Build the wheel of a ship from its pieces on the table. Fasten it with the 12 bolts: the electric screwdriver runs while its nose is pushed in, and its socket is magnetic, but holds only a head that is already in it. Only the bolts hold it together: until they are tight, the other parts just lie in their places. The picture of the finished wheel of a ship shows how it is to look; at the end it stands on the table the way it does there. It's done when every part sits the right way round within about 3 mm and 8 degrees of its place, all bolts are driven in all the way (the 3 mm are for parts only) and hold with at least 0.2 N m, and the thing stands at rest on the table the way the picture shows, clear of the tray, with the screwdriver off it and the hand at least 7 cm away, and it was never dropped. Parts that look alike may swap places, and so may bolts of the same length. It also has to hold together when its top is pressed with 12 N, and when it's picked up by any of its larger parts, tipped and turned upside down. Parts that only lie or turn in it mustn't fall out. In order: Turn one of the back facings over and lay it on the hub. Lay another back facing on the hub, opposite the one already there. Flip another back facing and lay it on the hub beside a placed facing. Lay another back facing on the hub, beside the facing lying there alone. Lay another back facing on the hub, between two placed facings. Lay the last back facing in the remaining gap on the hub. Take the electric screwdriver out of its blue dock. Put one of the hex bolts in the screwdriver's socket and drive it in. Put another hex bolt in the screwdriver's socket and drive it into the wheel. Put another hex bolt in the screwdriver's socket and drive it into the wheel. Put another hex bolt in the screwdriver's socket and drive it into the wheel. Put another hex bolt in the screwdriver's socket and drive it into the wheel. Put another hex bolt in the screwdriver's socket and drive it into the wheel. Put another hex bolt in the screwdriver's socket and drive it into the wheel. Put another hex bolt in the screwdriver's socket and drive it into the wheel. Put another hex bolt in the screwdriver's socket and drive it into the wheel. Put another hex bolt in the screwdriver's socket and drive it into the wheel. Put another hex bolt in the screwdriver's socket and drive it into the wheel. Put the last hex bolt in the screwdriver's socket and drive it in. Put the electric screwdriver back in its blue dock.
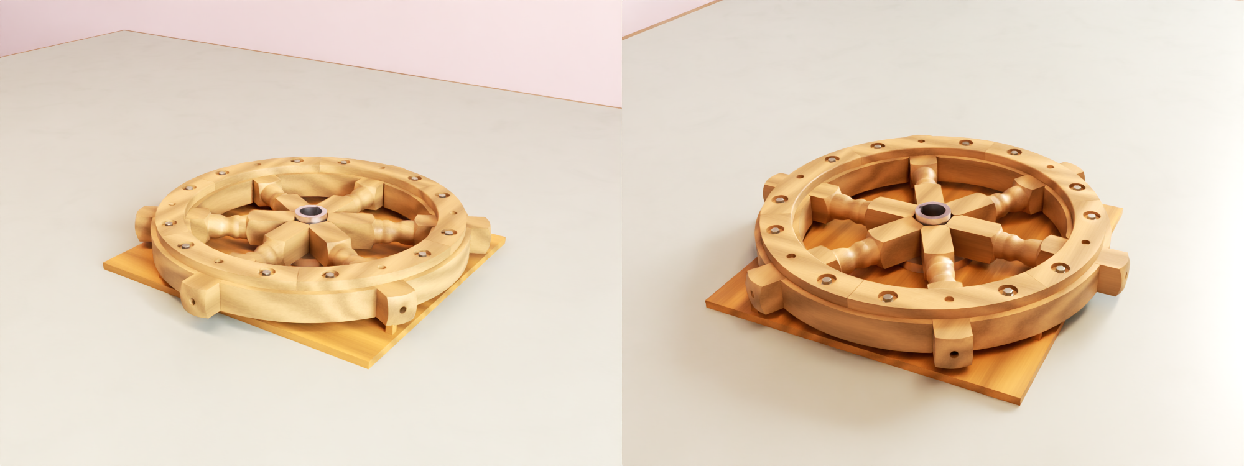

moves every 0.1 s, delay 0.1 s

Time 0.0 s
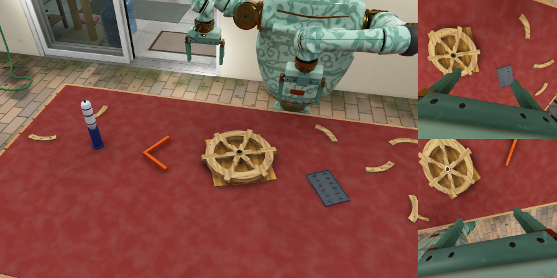C543 R498668539502600493402503521110e470610605 L571677485500600500598500480110e647621487

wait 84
R500500501500502500500
R499500501500506500500
R497499501499509500500
R496499500499512499500
R495500501499516499500 L501499501
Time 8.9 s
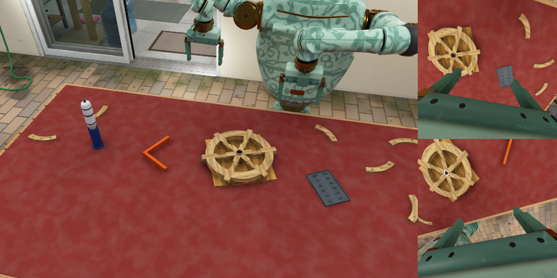C543 R497668539501600492405504531110e470611605 L571677485501600500598500480110e647622487

R495500501499519499500e497508504
R494500501499522499500
R493501501500525498500e497510505
R493501501500528498500
R493502501499531498500e497512506
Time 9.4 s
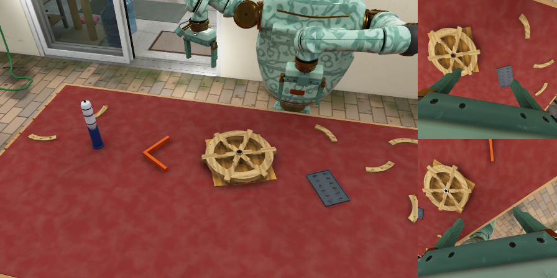C543 R494668539501600490425507565110e469614608 L571677486500600500598500480110e647621487

R492502502499533497500e496514506
R492502502500535496500e496514505
R492503501501538496500e497513503
R493504500501540496500e497515503 L500500500
R493504499501541496500e496516502
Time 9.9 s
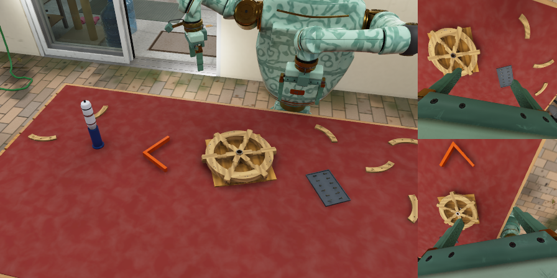C543 R491669538501599490480510598110e467621611 L571677485501600500598500480110e647621487

R494504499502542495500e496516500
R494505498503544495500e496516499
R495506497504545495500e496516498
R496505496504545495500e496516497
R496505497504546494500e495516496
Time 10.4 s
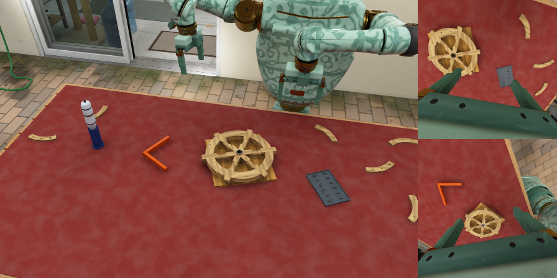C543 R487672535504600493557504582110e465630611 L571677485500600500598500480110e647622487

R497506496505546494500
R498505495506546495500e496513492
R498507494507546496500
R498504491507546496500e496514490
R499503492507545496500
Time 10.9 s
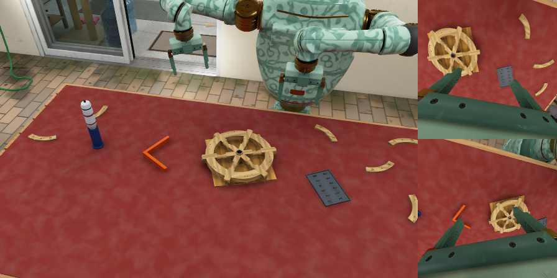C543 R483675531510599498599490511110e463637608 L571677485501600501598500480110e647622487

R500503493507544497500e496511488
R500503493507544498500
R500502491507543498500
R500501492507542498500
R499501492506541499500
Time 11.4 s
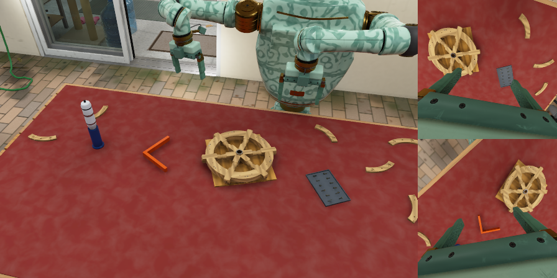C543 R481677527515599500575489435110e461642602 L571677485500600500598500480110e647622487

R499500492506540500500
R499499492506538501500e498500488
R499499493506536501500
R499498494505535502500e499497490
R499499494504533502500
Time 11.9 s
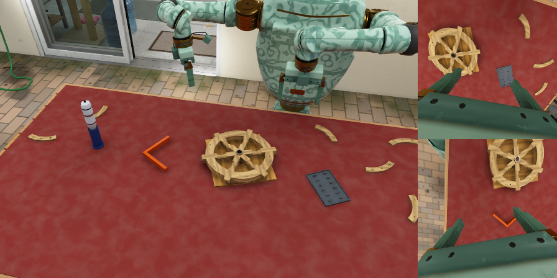C543 R479677525515599500514498401110e460643595 L571677486501600500598500480110e647621487

R498497494503531502500e499495492
R498497495503528502500 Le500504498
R498496496502526503500e500495493
R498498496502524503500 Le500504499
R498495497501521503500e500489496
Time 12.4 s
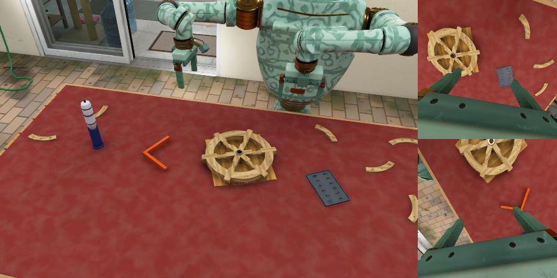C543 R479676523511599498461503408110e460643590 L571677485501600500598500480110e647621487

R499499499502518502500
R498497497501515502500
R499498498501512501500e500497497
R499497499500509501500
R500498500500506501500
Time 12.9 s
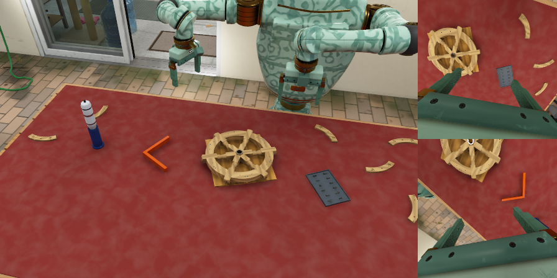C543 R478675522507600498436503423110e460640588 L571677485501600501598500480110e647621487

R500500500500503501500
R500499500500501500500
hold
R500499501
hold
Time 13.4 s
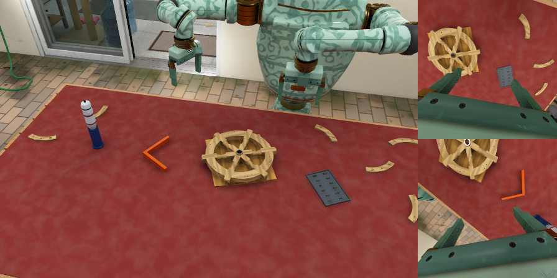C543 R478674522506600498433503426110e460639588 L571677485501600500598500480110e647621487

hold
hold
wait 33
L502501499500498500500
L507503497500494500500
L514507494500488500460
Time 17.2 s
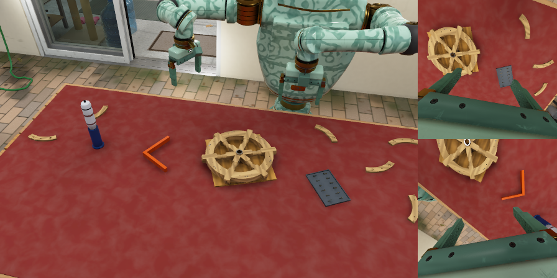C543 R478674522506600498433503426110e460639588 L572678485501600500598499482110e647621487

L523512491500481500460
L530516487500474500460
L535519483500468500471
L537521481500464500500
L539523481500463500500
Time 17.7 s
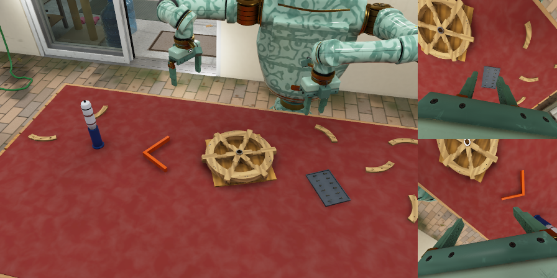C543 R478674522507600498433503426110e460639588 L587686477500600501596499527042e660626486

L540523481500463500500
L541523481500463499500
L541522481500463499500
L540523481499464500500e532521509
L540522480499464500500
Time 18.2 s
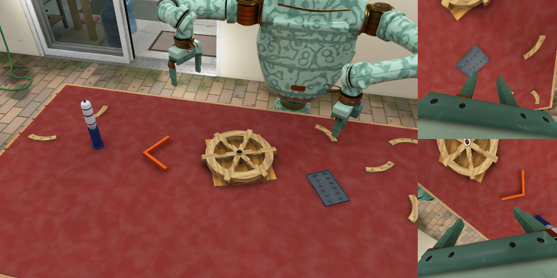C543 R478674522507600498433503426110e460639588 L610698465500600501558499582042e678636488

L541522481500463500500
L540522481500463500500
L541522481500463499500
L541522480500464499500
L540522479499464500500
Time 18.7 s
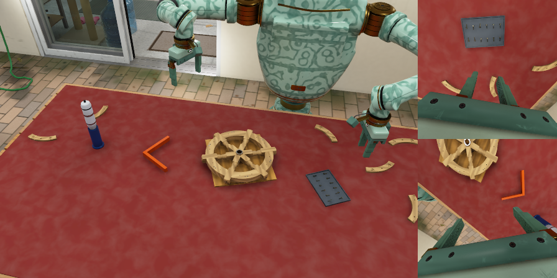C543 R478674522507600498433503426110e460639588 L634710455500600501493499600042e693645494

L540523479499463500500
L539523481500463500500
L539523483500464500500
L539523483499464499500
L540523482499464499500
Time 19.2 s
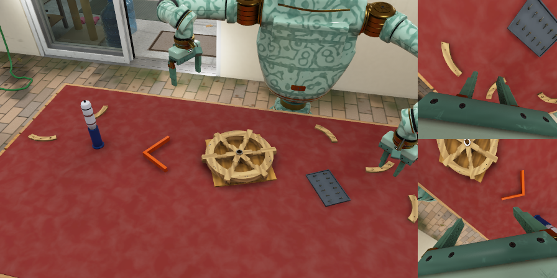C543 R478674522506600498433503426110e460639588 L657723446499600502432498574042e700652499

L540523481500463500500
L537521481499465500500
L533518484499470499500
L526514487499476499500
L517510491500483500500
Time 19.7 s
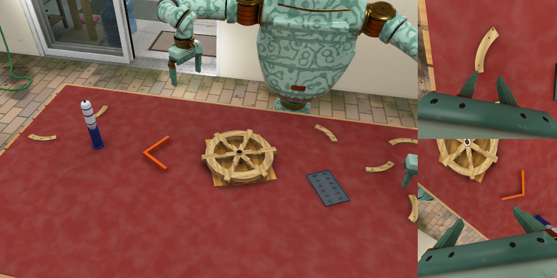C543 R478674522506600498433503426110e460639588 L676734439500600501402499521042e701659501

L510506494500490500500
hold
hold
L500499500499500500500
hold
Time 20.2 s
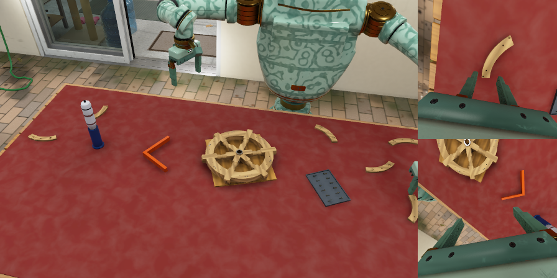C543 R478674522506600498433503426110e460639588 L680736437500600501400499508042e699661501

hold
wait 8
L500503501
L500507501
L500513500
L500518500
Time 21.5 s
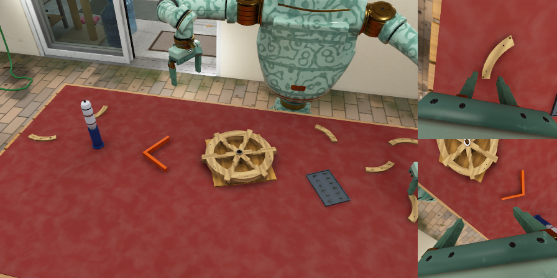C543 R478674522506600498433503426110e460639588 L680738438499600501400499508042e699661501

L501518501
L500515501
L500510500
L501506500
hold
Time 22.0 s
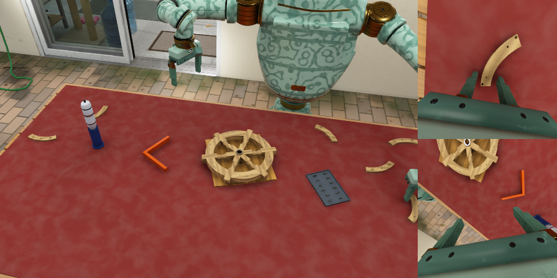C543 R478674522506600498433503426110e460639588 L680746437499600501400499508042e696665500

L500500501
L500500501500500500460
L500500500500500500460
L500499500500500500478
hold
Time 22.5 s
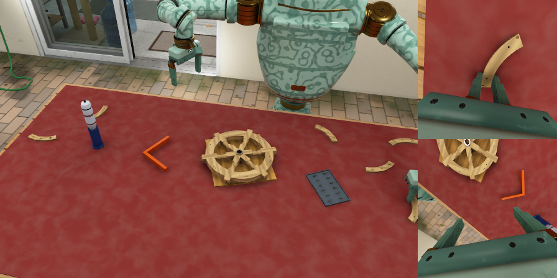C543 R478674522506600498433503426110e460639588 L680747437499600501400499508022e696666500

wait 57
R501499500
R502495497500497500500 L500497501
R504490492500493500460 L499494501499501500500
R508484486500488501460 L497486501496504500500
R511477479501482501460 L494477501492509501500
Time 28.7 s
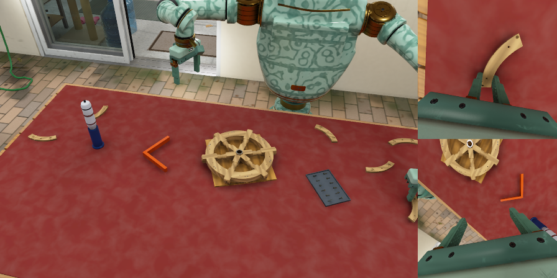C543 R479672520507600498438503422080e460639585 L680745438500600500400500509022e697665501

R513470473501476501472 L489467502486515503500
R514466469501472502500e510473462 L483459504482520505500
R516465468501471503500e513462464 L479453506479524508500e535484529
R516464468501471503500 L475450508478527511500
R515465467501470504500 L472454510478529513500
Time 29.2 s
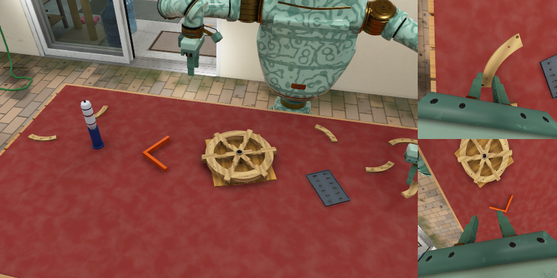C543 R486655504503600503480504402042e464628567 L672725438487595472409500541022e712657511

R515462464500470505500 L468452508478529515500
R517464466499470506500 L462461514480528518500
R519465465499469507500 L457469520482528520500
R522468466498469507500 L452478524485529522500
R526473469497469508500 L448483527486529523500
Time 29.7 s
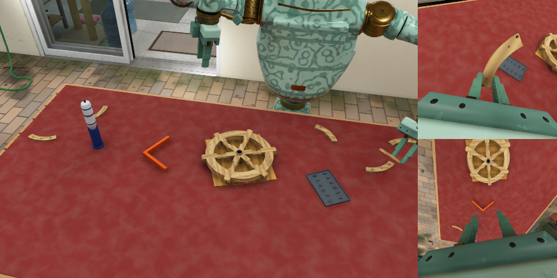C543 R495636484491600503534506406042e477610550 L651706444442571459442499581022e723653524

R532480472496469508500 L447483528488528525500
R540487475495469508500 L449481529491528526500
R545494475494469509500 L452476529494528527500
R547500475492469509500 L456470529496528527500
R549502476491469508500 L462468526498526525500
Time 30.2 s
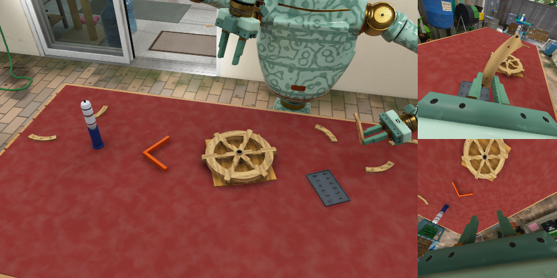C543 R515627468477596486578510438042e492601539 L622695458405531491490499599022e720664523

R550501476490468507500 L468470522500522522500
R552500476488468506500 L477476515502516516500
R553500476487468505500 L486485510502511510500
R552501478486468504500 L494492505501506505500
R551504482485468502500 L498497502
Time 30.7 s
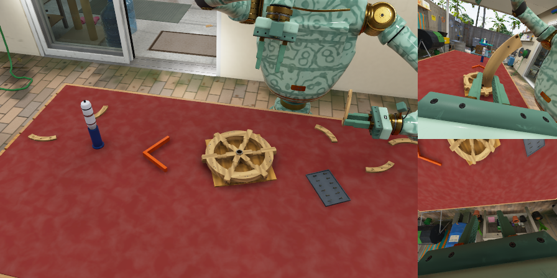C543 R543627455482588456598515489042e500604531 L608683467402501522522499598022e708675516

R548511489483468500500 L499499501500500501500
R544520497483467499500
R540528506482467497500
R537534513481467495500
R536537517481467493500
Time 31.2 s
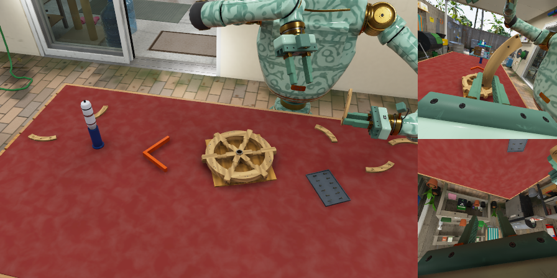C543 R568636453515570430589521540042e496619526 L608683467402500522522500598022e707676515

R536537520482467491500
R536537521482467488500
R536536521483467486500e489570517
R529530520486471486500
R522523517489477487500
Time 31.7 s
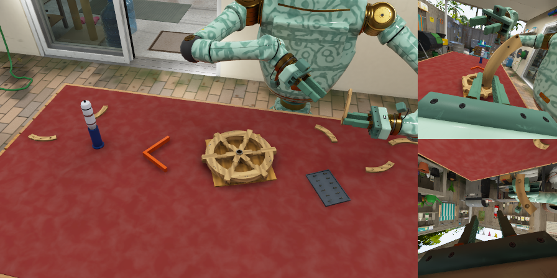C543 R586655463566540436558527577042e486652531 L608683467402500522522500598022e707676515

R518520516491480488500
R517519515493482489500e503521505
R515517512494484490500e512537506
R516516511494485490500e522553509
R515515512494485490500e529556511
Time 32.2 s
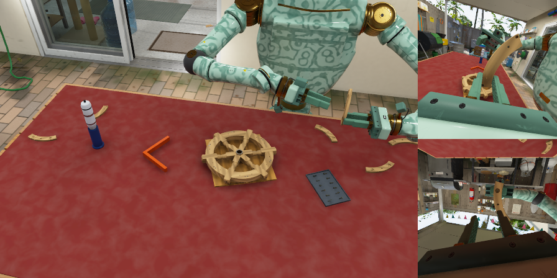C543 R595665470589518458535531588042e488668535 L608683467402500522522500598022e707676515

R512512511496487491500
R509508508497491493500
R505504505498495496500
hold
hold
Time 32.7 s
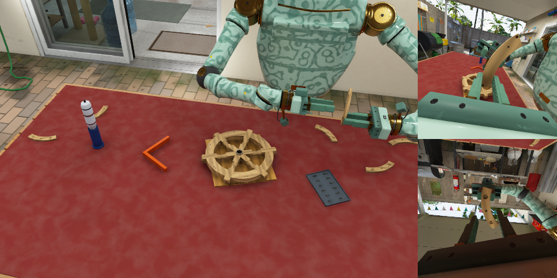C543 R600670474596505473524532592042e499686539 L608683467402500522522500598022e707676515

hold
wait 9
R502500500
R505499499
R510499498500501501500
R515499497
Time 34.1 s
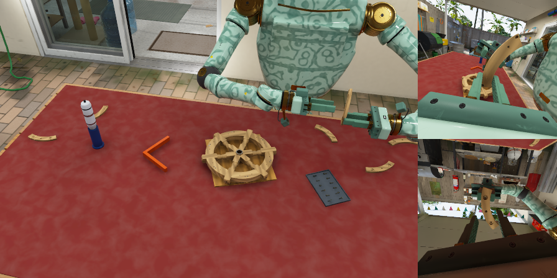C543 R600670474596505473524532592042e500686538 L608683467402500522522500598022e707676515

R518498496501501501500
R517499497
R512499497
R508499498
R504499499
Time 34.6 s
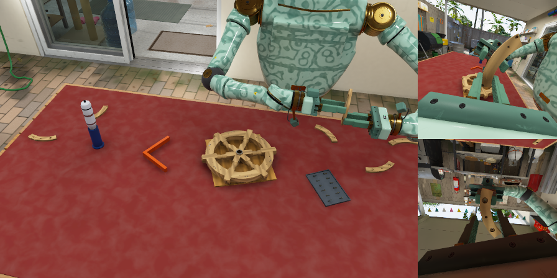C543 R609670472596506472524531592042e505685534 L608683467402500522522500598022e707676515

hold
hold
R500500501500500500460
R500500501500500500460
R500500501500500500473
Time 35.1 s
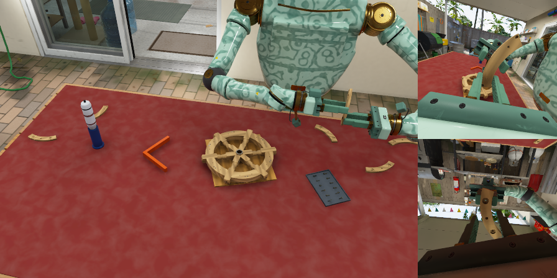C543 R610669472596506472525531592027e505685533 L608683467402500522522500598022e707676515

hold
hold
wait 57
L500499501500500500520
hold
R500499500
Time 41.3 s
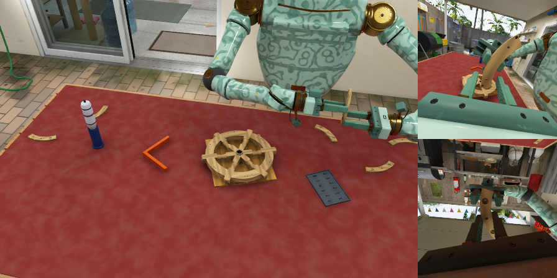C543 R610670472596506472525531592022e505685533 L608683467402500522522500598042e707676515

L500500500
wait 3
L503499500
L507500500
R498500501 L514502500500500497500
R494501502500501501500 L520505500499499494500
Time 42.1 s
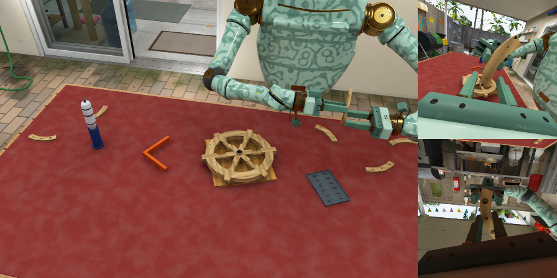C543 R610670472596506472525531592022e505685533 L609683467402500522522500598042e708676516

R486505501502502504500 L527510504497498487500
R477510500503502508500 L533517509496498479500
R468518497505503513500 L537524515495498471500
R460527495507504517500 L540530519494497464500
R455532492509505521500 L542533521494496462500
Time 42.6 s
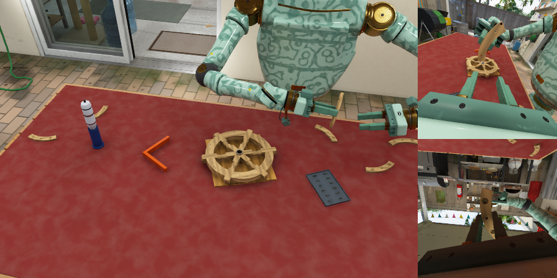C543 R601674471593518469524530592022e497680535 L625690470406530518519499598042e719664522

R455535490510506523500 L544533521494496462500
R454535490510507524500 L545532521495496465500
R452535491510506524500 L546530522496496467500
R450533492511506524500 L546529523498496470500
R449533493511506524500 L545528523498496473500
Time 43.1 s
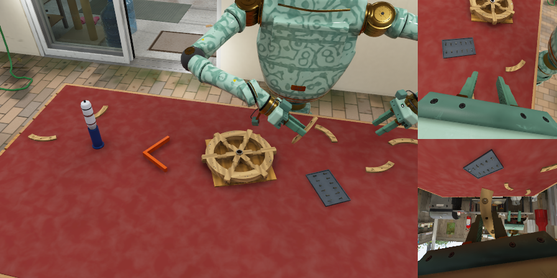C543 R578692466575558467524523594022e485664536 L650707481443582506510500599042e729648533

R448533494511507523500 L544527524499496476500
R448535495511507523500 L544527525500496478500
R449535494512506523500 L542527526500496481500
R450534494512506524500 L541526526500496484500
R450532494512506524500 L540525526500496487500
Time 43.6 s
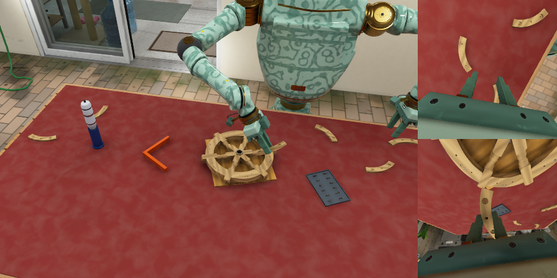C543 R551711462541588476528513595022e483654534 L674721493482598501502499600042e732641542

R449530495512506523500 L540524526501496489500
R453527496511506521500 L536521524501496492500
R459525496510505519500 L532519520500496494500
R470518497508503514500 L525514515e501494509
R481511498505502509500 L517509510500498498500
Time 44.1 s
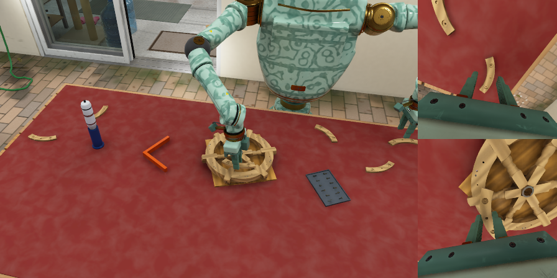C543 R526728459502600494535505594022e492651526 L694733505499600500495500600042e733633549

R491506499502501505500 L509504506500499499500
R497503500501500503500
hold
hold
R501500501 L500500500
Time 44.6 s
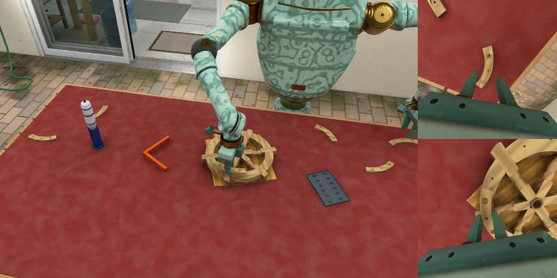C543 R520731459492600499536504593022e496651524 L699736508501600501493499600042e734632551

hold
hold
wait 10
L500500501
R500502500 L499504501
R500504500500501499500 L499509501
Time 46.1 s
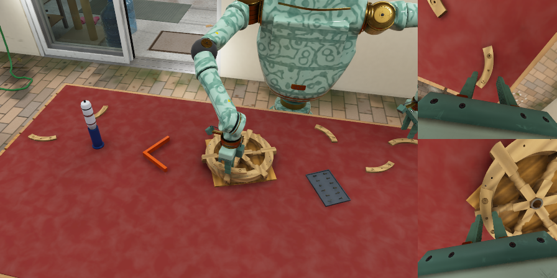C543 R520731459492600499536504593022e496651524 L699736508501600501493500600042e734632550

R501506500 L499515500
R501507500500501500500 L499518500500499500500
R501506500 L499517501
R500504500 L499514501
R499503500 L499510501
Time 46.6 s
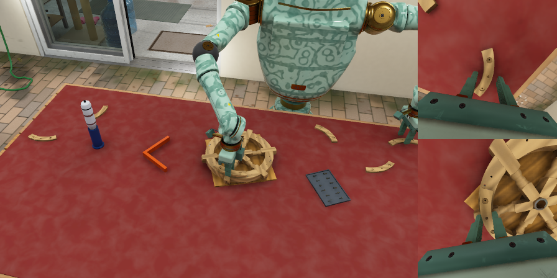C543 R521735458493600499538503593022e497653523 L699744508501600501492499600042e733637547

R499502501 L499506500500500500460
R500502501 L500502500500500500460
R500503500 L501500500500500500470
hold
R500503500
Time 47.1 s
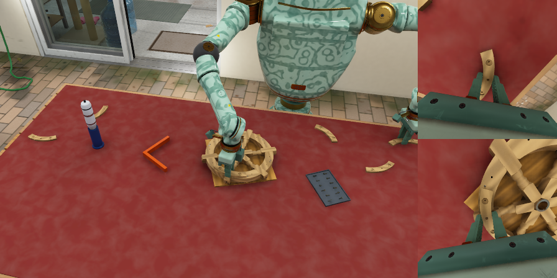C543 R521736459493600499538503593022e498654523 L698747508501600501492499600022e733640546

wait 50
R500502500 L499498500
R500501501500500500515 L499496500
R500500501500500500508 L500489500
R500500500 L501481500
R500499500 L501474501
